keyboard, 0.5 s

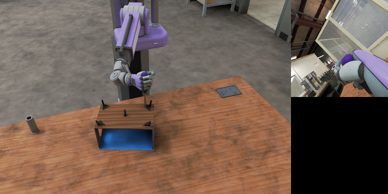R 36 673 963, 99 -11 10, 6 -27 -96, 0, tips 36 66 101, 19 31 74, 6 29 74, -8 26 69, -20 27 69. Base. Camera 1031, -2 64 77, 100 3 0

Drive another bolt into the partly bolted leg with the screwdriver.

> a2 f5 w1 l2 thumb 0 0 1 middle 0 0 -1 little 2 0 0
